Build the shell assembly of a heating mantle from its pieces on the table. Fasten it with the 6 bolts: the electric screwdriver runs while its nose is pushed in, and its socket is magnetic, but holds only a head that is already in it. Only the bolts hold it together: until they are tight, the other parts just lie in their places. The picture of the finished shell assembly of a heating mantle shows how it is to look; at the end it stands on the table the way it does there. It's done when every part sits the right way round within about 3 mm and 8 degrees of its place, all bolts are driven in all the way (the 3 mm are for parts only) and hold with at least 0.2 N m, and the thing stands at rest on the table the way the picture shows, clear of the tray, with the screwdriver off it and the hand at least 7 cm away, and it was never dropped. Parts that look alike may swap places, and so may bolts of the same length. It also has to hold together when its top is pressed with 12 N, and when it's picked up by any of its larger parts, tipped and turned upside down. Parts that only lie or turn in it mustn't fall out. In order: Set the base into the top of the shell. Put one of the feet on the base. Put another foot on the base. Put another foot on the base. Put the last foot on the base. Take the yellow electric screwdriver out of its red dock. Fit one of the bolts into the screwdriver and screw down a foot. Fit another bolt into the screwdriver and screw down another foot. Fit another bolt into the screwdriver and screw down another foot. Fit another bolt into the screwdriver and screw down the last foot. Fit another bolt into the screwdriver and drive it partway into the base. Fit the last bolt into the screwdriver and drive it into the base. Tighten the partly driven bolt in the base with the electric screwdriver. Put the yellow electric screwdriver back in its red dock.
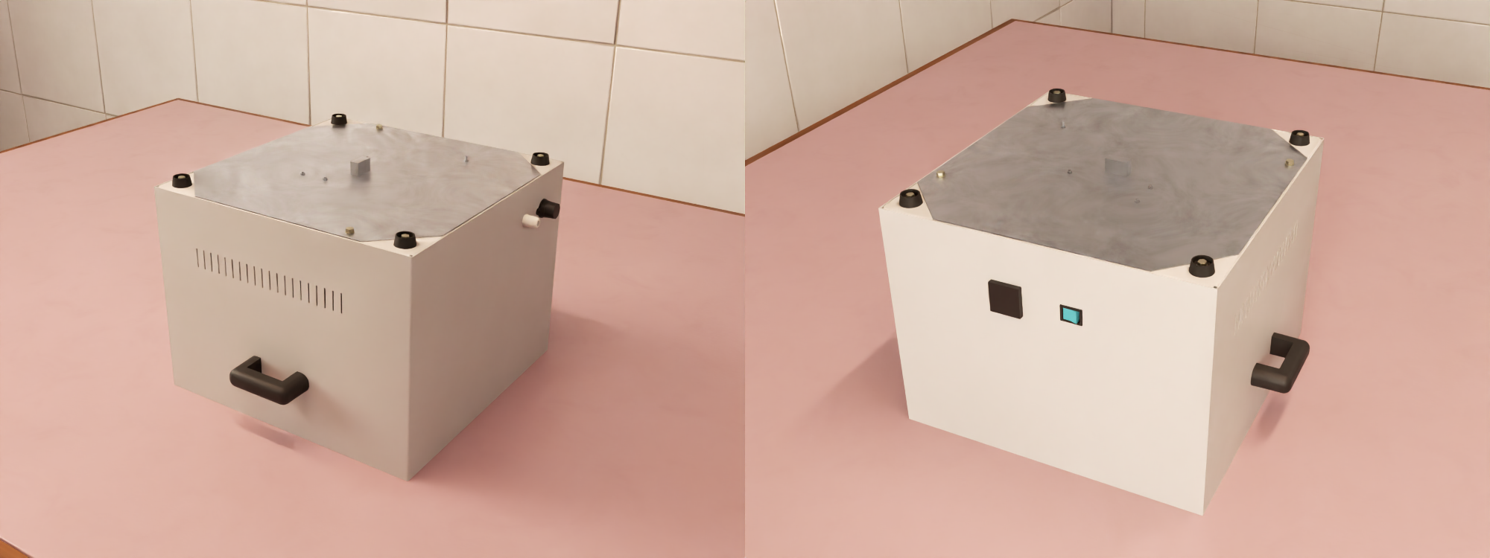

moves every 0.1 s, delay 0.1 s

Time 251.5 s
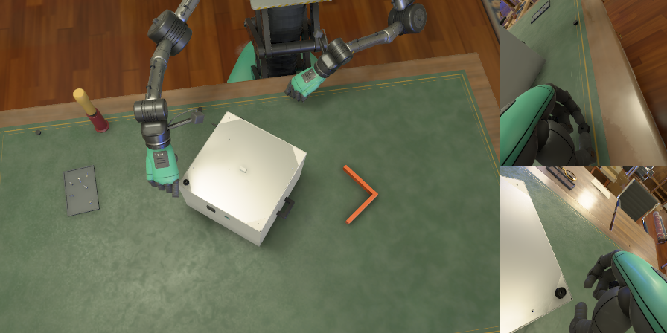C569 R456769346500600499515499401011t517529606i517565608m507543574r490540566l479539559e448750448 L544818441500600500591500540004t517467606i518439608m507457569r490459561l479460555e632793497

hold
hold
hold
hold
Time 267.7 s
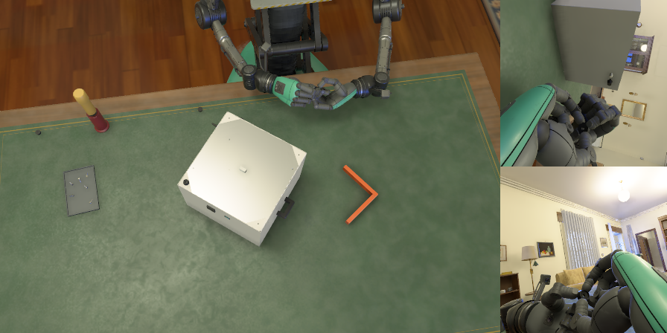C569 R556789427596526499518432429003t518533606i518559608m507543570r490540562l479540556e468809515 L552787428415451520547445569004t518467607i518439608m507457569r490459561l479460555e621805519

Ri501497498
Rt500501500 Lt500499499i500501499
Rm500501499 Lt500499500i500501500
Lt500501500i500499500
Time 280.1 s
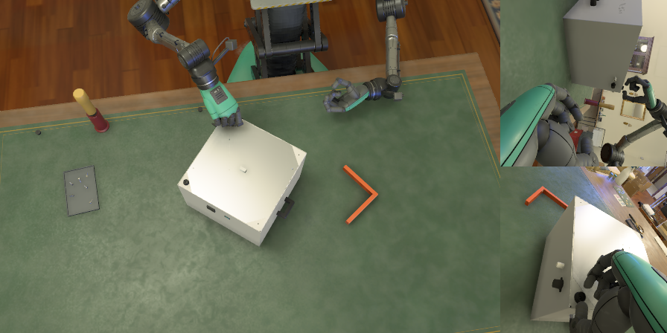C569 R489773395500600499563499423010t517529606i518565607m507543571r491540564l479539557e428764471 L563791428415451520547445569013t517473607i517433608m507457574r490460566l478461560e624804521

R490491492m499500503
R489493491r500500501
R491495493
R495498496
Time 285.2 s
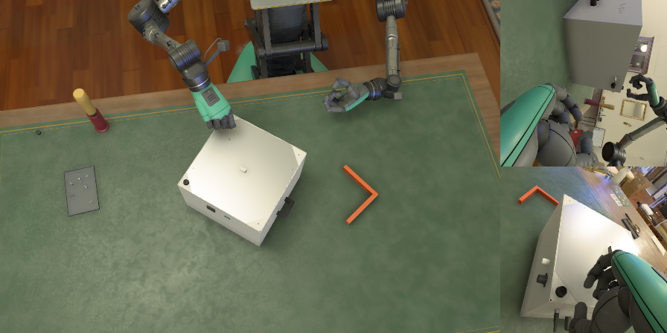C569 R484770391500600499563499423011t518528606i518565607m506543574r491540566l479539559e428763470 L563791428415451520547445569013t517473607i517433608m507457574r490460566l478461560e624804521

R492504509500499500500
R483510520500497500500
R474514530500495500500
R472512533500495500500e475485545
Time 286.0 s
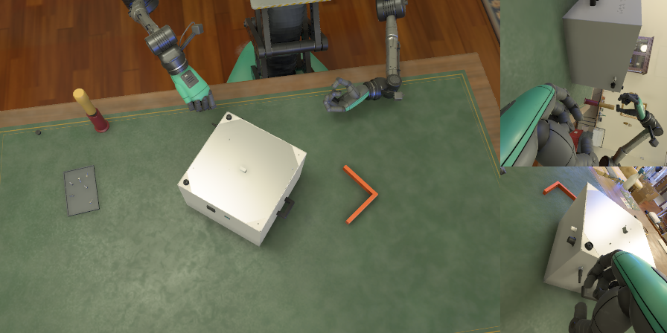C569 R468776409500600498571499429011t518528606i518565607m506543574r491540566l479539559e418764491 L563791428415451520547445569013t517473607i517433608m507457574r490460566l478461560e624804521

R477533526501495501500
R483541520501494501500
R487545516501494500500
R488545514501494500500
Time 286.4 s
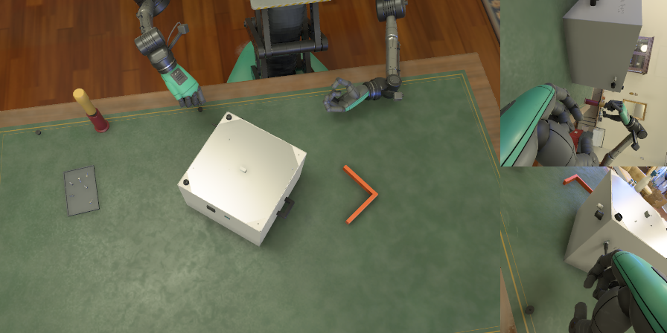C569 R458793420500600499577499436011t518528606i518565607m506543574r491540566l479539559e425781507 L563791428415451520547445569013t517473607i517433608m507457574r490460566l478461560e624804521

R489541512501495501500
R490534510501496501500
R493523507
R496514504500499500500
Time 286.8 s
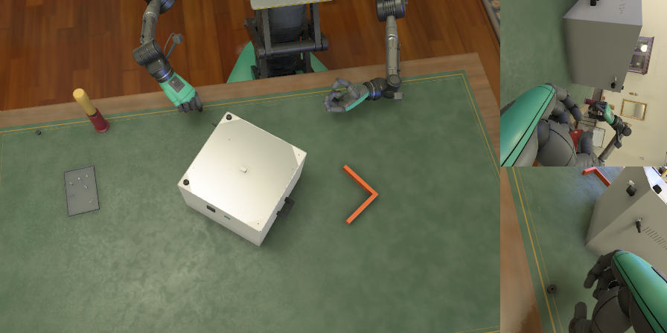C569 R454808424500600500580500440011t518528606i518565607m506543574r491540566l479539559e428785514 L563791428415451520547445569013t517473607i517433608m507457574r490460566l478461560e624804521

hold
hold
R500499500
hold
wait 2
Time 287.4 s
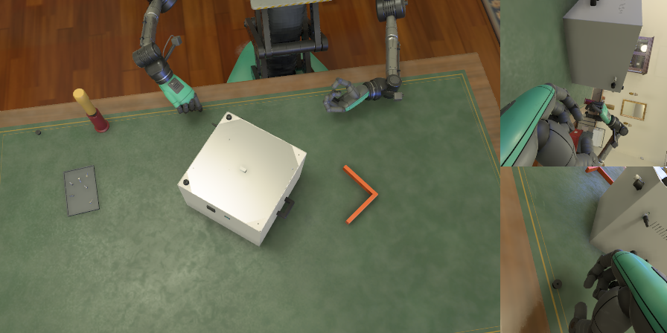C569 R454809424500600499580500440011t518528606i518565607m506543574r491540566l479539559e429786515 L563791428415451520547445569013t517473607i517433608m507457574r490460566l478461560e624804521

hold
hold
hold
hold
hold
R500500500
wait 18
R502502500
R505506501
R510512503
R514517504
R515519504
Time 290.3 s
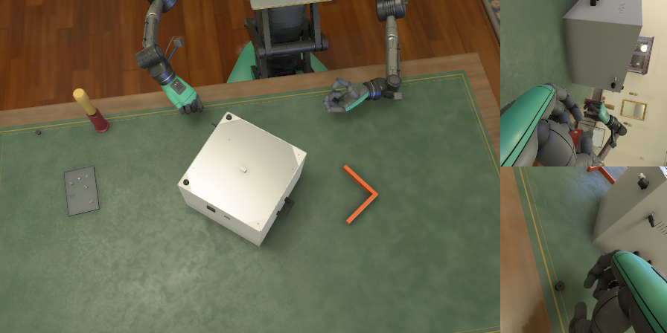C569 R457813425500600499580500441011t518528606i518565607m506543574r491540566l479539559e430787517 L563791428415451520547445569013t517473607i517433608m507457574r490460566l478461560e624804521

R514519504
R510517503
R506515502
R503511501
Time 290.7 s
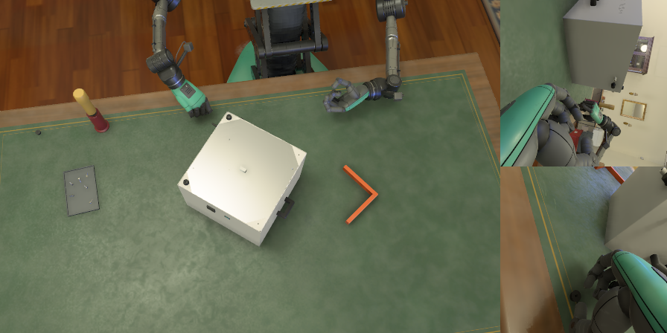C569 R462821427500600500580500441011t518528606i518565607m506543574r491540566l479539559e432789519 L563791428415451520547445569013t517473607i517433608m507457574r490460566l478461560e624804521

R501507501
hold
hold
hold
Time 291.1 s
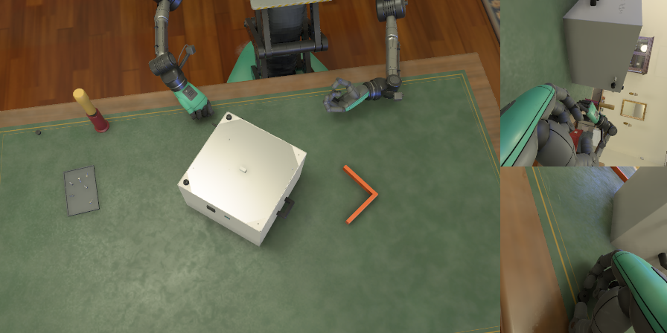C569 R462823427500600499580500440011t518528606i518565607m506543574r491540566l479539559e433789520 L563791428415451520547445569013t517473607i517433608m507457574r490460566l478461560e624804521

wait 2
R500500500
R500502500
R500503500
R500504500
hold
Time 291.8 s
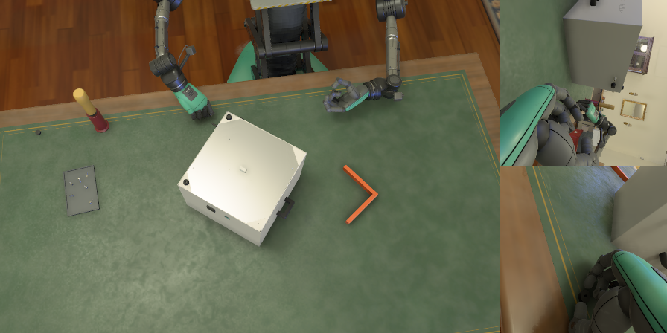C569 R462824427500600499580500441011t518528606i518565607m506543574r491540566l479539559e433790520 L563791428415451520547445569013t517473607i517433608m507457574r490460566l478461560e624804521

R500499500
R500499501t500500501
Ri500501501
hold
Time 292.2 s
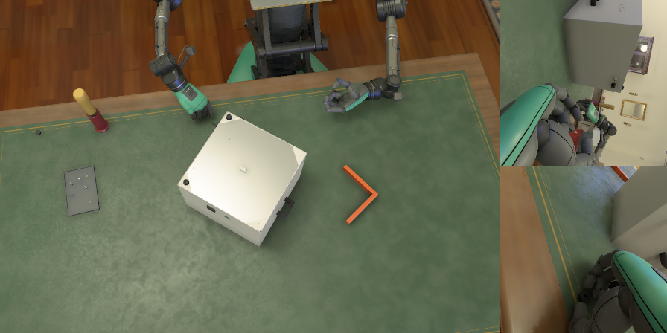C569 R462824427500600499580500440011t518528607i518566608m506543574r491540566l479539559e433790520 L563791428415451520547445569013t517473607i517433608m507457574r490460566l478461560e624804521

R500500500
hold
Rt500501500i500499501
R499500501i499500500
Rt500503499i500498499m500500498r500501499l500500499
Rm500500497r500500497l500501498
R500500501l501500497
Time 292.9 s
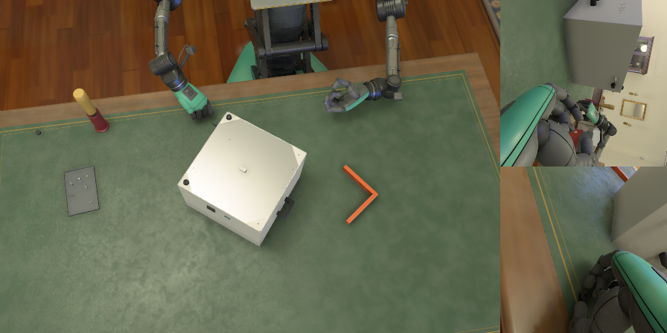C569 R462824427500600499580500441009t518530606i518565607m506543573r491540565l478539559e433790520 L563791428415451520547445569013t517473607i517433608m507457574r490460566l478461560e624804521

Ri500499500m501500497r500500497l501500497
Ri500499500l500500498
Rt500501500m500500498r499501498
Ri500499500m500501498
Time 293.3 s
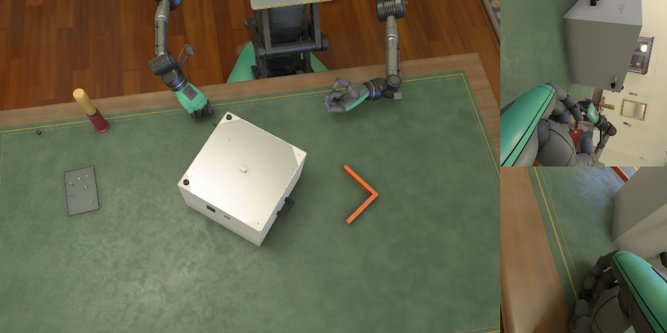C569 R462824427500600499580500440007t518532606i518563607m507543570r491540562l479540555e433790520 L563791428415451520547445569013t517473607i517433608m507457574r490460566l478461560e624804521

Rt500501500i500499500
Ri500499500
Rt500501500i500499500
hold
R500500500i500499500
Rt500501500
R500501500i500498500
hold
Rt500502499
hold
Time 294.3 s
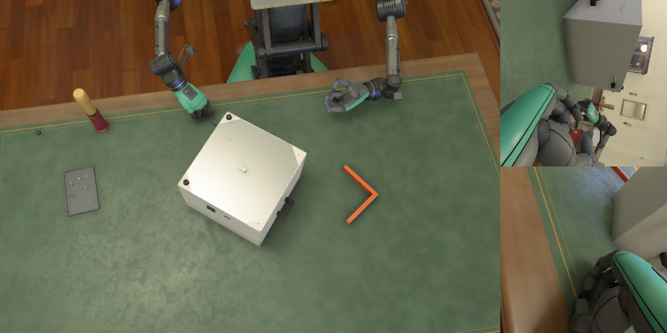C569 R462824427500600499580500441005t518533606i518562607m507544568r490541561l478540555e433790520 L563791428415451520547445569013t517473607i517433608m507457574r490460566l478461560e624804521

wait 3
Rt500501500
hold
R499500500e492492500
R499495500
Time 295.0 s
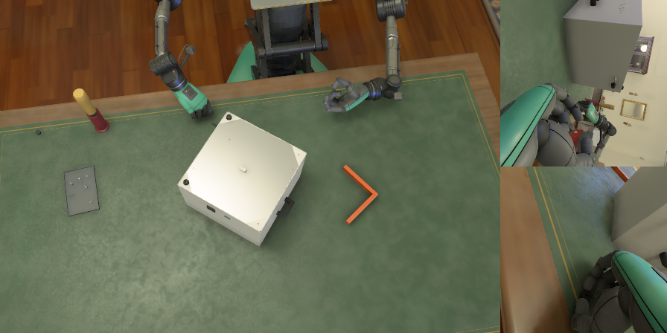C569 R462824427500600499580500440005t518533606i518562607m507544568r490541561l478540555e433790520 L563791428415451520547445569013t517473607i517433608m507457574r490460566l478461560e624804521

R499490500
R500488500t500502499i500498499
R500489500
R500493500
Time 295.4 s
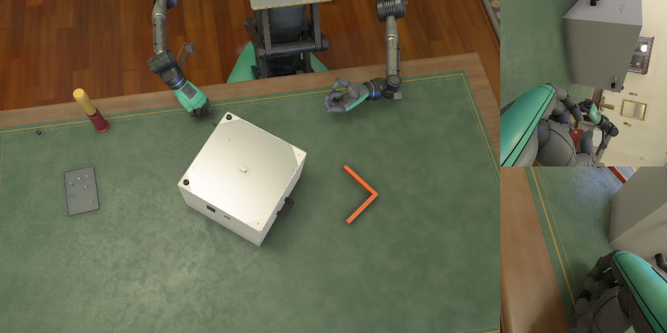C569 R462820427500600499580500440004t518534606i518561607m507544568r490541561l478540555e430787520 L563791428415451520547445569013t517473607i517433608m507457574r490460566l478461560e624805521

hold
hold
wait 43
Rt501501500
hold
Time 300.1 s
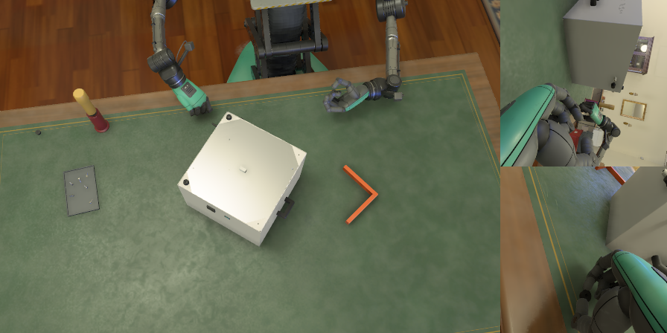C569 R462819427500600499580500440004t518534606i518561607m507544568r490541561l478540555e430787520 L563791428415451520547445569013t517473607i517433608m507457574r490460566l478461560e624805521

hold
hold
hold
hold
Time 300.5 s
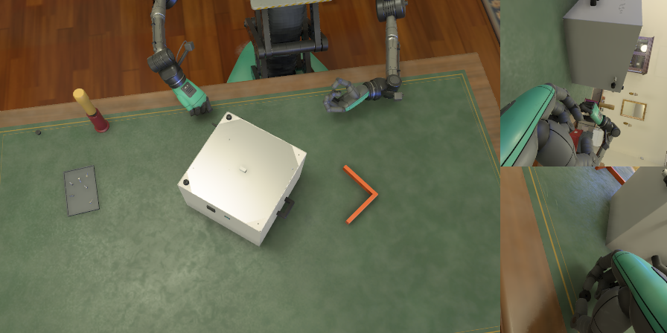C569 R462819427500600499580500440005t518533606i518561607m507544568r490541561l478540555e430787520 L563791428415451520547445569013t517473607i517433608m507457574r490460566l478461560e624805521

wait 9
Rt499502499
hold
hold
Rt500502499
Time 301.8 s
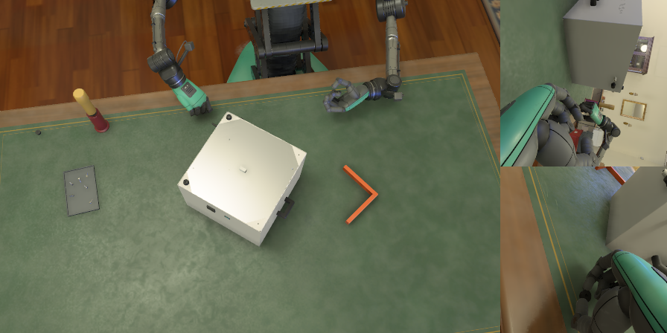C569 R462819427500600499580500440004t517533606i518561607m507544568r490541561l478540555e430787520 L563791428415451520547445569013t517473607i517433608m507457574r490460566l478461560e624805521

hold
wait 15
Rt501502499
hold
hold
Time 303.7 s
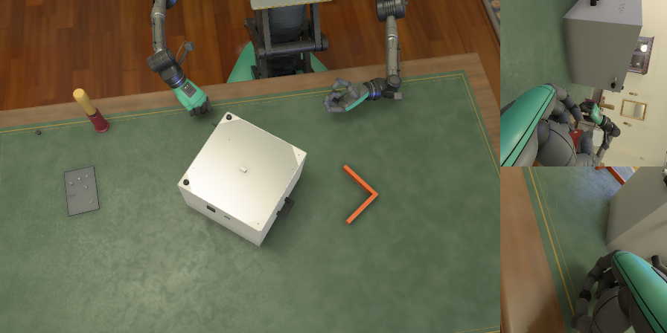C569 R462819427500600499580500440004t518534606i518561607m507544568r490541561l478540555e430787520 L563791428415451520547445569013t517473607i517433608m507457574r490460566l478461560e624805521

hold
hold
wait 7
R500495500 L500497500499499498500
R501488500501500499500 L501492501498497496500
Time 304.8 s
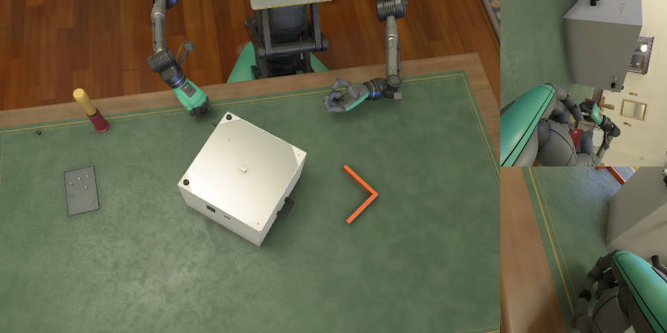C569 R462819427500600499580500440004t518534606i518561607m507544568r490541561l478540555e430787520 L563791428415452520547445569013t517473607i517433608m507457574r490460566l478461560e624804521

R502473499506503497500 L503482501497494491500
R502457497513506493500 L504472501495490486500
R501447496518509490500 L505465502492488483500
R500444496519510489500t500501500 L504463502490488483500
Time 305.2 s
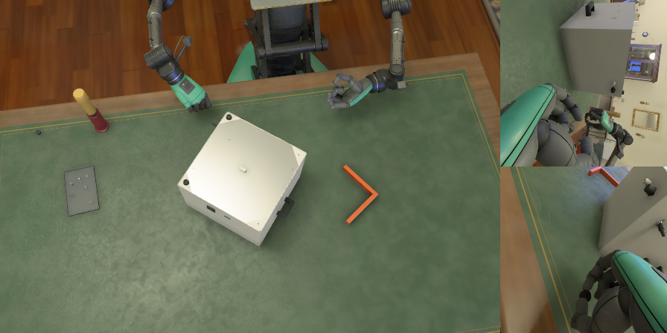C569 R463806427507599511577502436004t518534606i518561607m507544568r490541561l478540555e425782510 L564783428407467512531443576013t517473607i517433608m507457574r490460566l478461560e633800524

R502444497519509490500 L503463502488488484500
R506445498519509490500 L502464502487488485500
R515451499520510489500t500502499 L502465503486489485500
R526458499520510489500 L502465503485490486500
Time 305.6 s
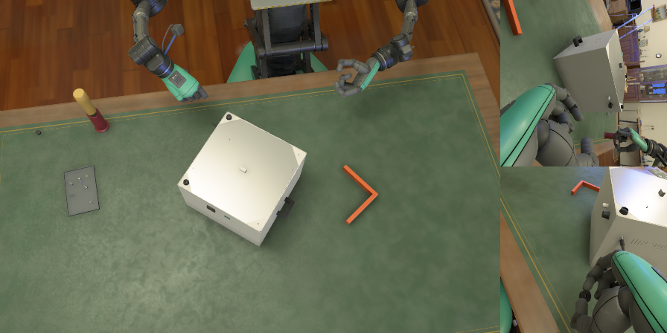C569 R465782427524590536568511428004t518533606i518561607m507544568r490541561l478540555e420771497 L564769429400491499503453588013t517473607i517433608m507457574r490460566l478461560e642793525

R536468499519510489500 L502465502483491487500
R544477499519510489500 L502465500482491488500
R550487499519510489500 L505476500481492489500
R554495498519510489500 L511491500480494490500
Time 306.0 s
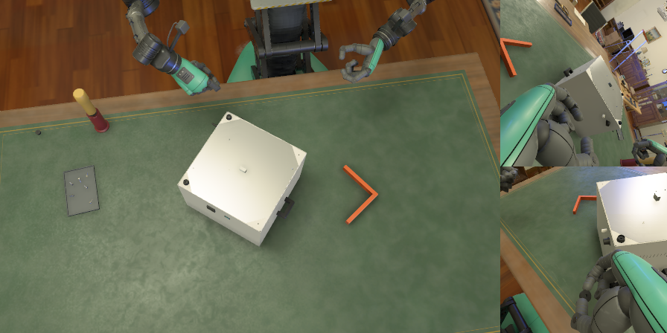C569 R482769428542572555560523424004t518534606i518561607m507544568r490541561l478540555e419763489 L566755429401509485484477596013t517473607i517433608m507457574r490460566l478461560e646789523

R556501498518510489500 L512510501479495490500
R557503499518510488500 L508524500479495491500
R557503500518510488500 L502532501478497493500
R555503500519511489500 L500533501478498494500
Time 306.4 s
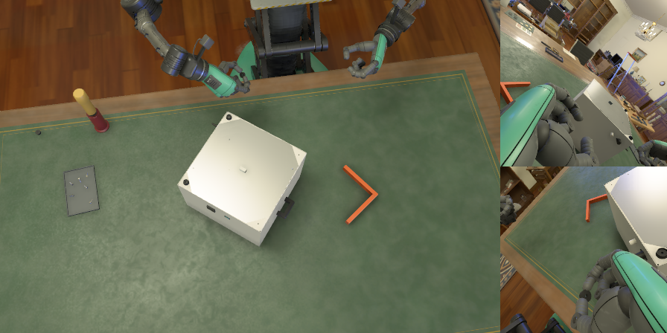C569 R506768428559548565554536424004t518534606i518561607m507544568r490541561l478540555e424769482 L570761428405517474475509597013t517473607i517433608m507457574r490460566l478461560e646789534

R550503500517510490500 L500530501479500495500
R544503500514508491500 L500526500482500496500
R539503500513507492500 L505524498484499497500e534449477
R541504500514508492500 L506526498483500497500
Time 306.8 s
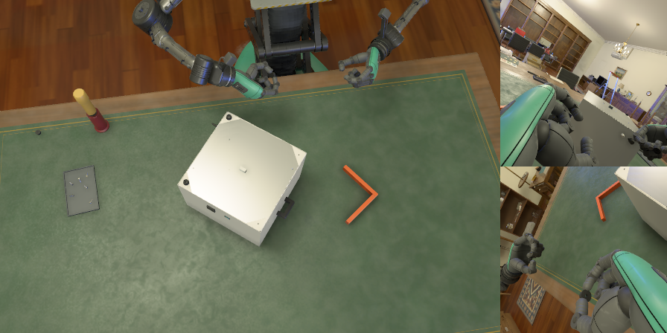C569 R526768428572524565550547428004t518534606i518561607m507544568r490541561l478540555e431776478 L569773428406516469477538590013t517473607i517433608m507457574r490460566l478461560e658773531

R547505500516510491500 L504531500480503498500
R551513501518510489500 L497533499478505498500
R550523502518510489500 L488531498479506499500
R539533502517510490500 L479523495485505499500
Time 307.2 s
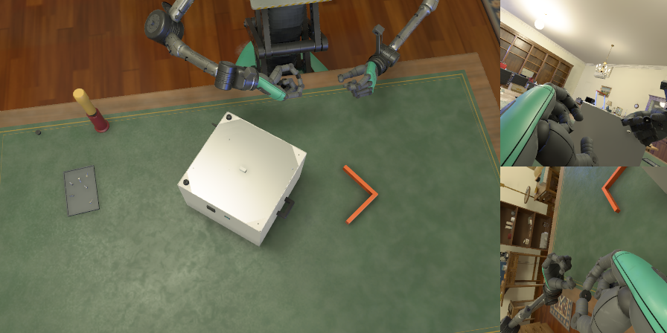C569 R543770428580502560549557433004t518534606i518561607m507544568r490541561l478540555e437783476 L571784427406512468481560578013t517473607i517433608m507457574r490460566l478461560e658773526

R525538503516509491500 L474514493
R513535503512507493500 L477506494
R506524502508505496500 L485502497
R503512501504503498500 L493500498500500500500
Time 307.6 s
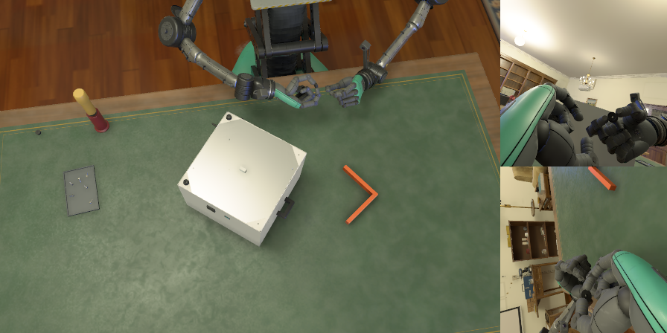C569 R555784429585478547549565442004t518534606i518561607m507544568r490541561l478540555e445794483 L560791425405508471485570570013t517473607i517433608m507457574r490460566l478461560e650784518

R502505501
R501501500500501500500 L499499500
R500500500
hold
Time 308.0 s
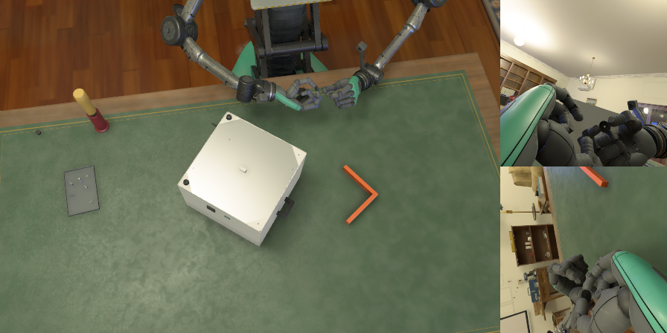C569 R556786429586476545548566443004t518534606i518561607m507544568r490541561l478540555e445794484 L559791424405508471485570570013t517473607i517433608m507457574r490460566l478461560e650784518

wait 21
L499499501
L497498503499500501500
L494496505499500502500
L491494506499500503500
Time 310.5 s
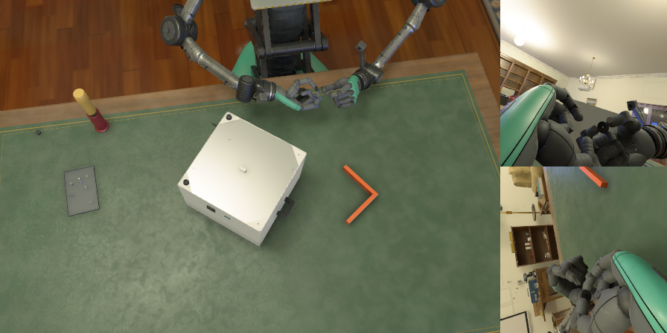C569 R556786429586476545548566443004t518534606i518561607m507544568r490541561l478540555e445794484 L558790425405507471484570569013t517473607i517433608m507457574r490460566l478461560e649785518

L490494505499500503500
L489496503499500502500
L490498501
L491499500500500501500
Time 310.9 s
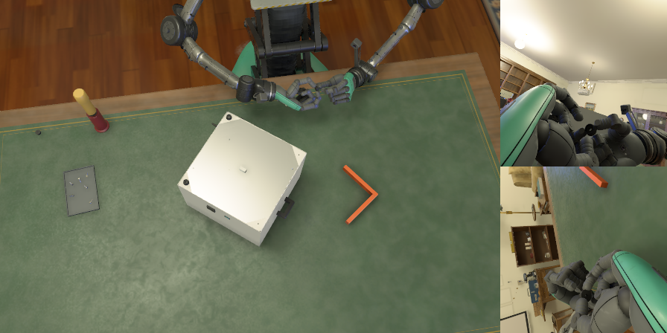C569 R556786429586476545548566443004t518534606i518561607m507544568r490541561l478540555e445794484 L554788427405503471481571568013t517473607i517433608m507457574r490460566l478461560e647788518

L494500499
L497500499
hold
hold
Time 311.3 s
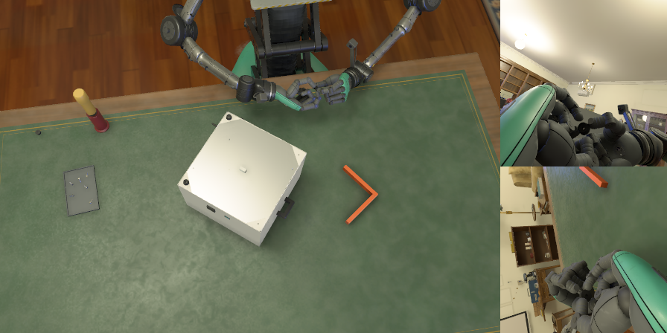C569 R556786429586476545548566443004t518534606i518561607m507544568r490541561l478540555e445794484 L552788426404503471481570568013t517473607i517433608m507457574r490460566l478461560e645789518

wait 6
Lt500499500i500501500
L499499500
Lt500495500i500504500
Li501505500
Li501505500
Li501505500
